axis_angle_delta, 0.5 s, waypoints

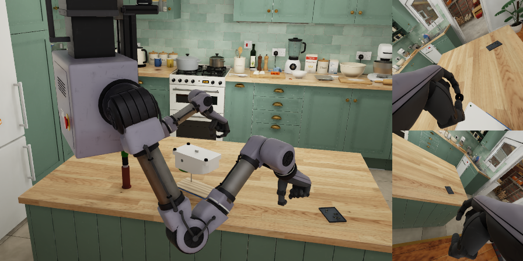R 500 -300 313, 0 0 -100, 97 26 0, 17, tips 15 24 108, 23 69 110, 5 44 74, -11 40 66, -27 37 59. L 637 342 287, -1 0 -100, -99 12 1, 5, tips 15 -30 108, 22 -57 110, 5 -44 68, -12 -41 61, -27 -38 55. Base. Camera -233 -1058 901, 44 83 -33, 88 -47 1

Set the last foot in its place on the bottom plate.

right position: 0.0 0.0 0.0; gripper: 1.7; thumb: 0.0 -0.1 0.0; index: 0.0 -0.1 0.0; middle: 0.0 0.0 -0.1; ring: 0.0 0.0 0.0; little: 0.0 0.0 -0.1
left position: 1.2 1.1 -5.9; rotation: 0.05 -0.31 0.95 1.8; gripper: 0.0; thumb: 0.1 -0.4 -0.1; index: 0.0 0.3 -0.1; middle: 0.0 0.0 0.0; ring: 0.0 0.0 0.0; little: 0.0 0.0 0.1
base: 0.0 0.0 0.0
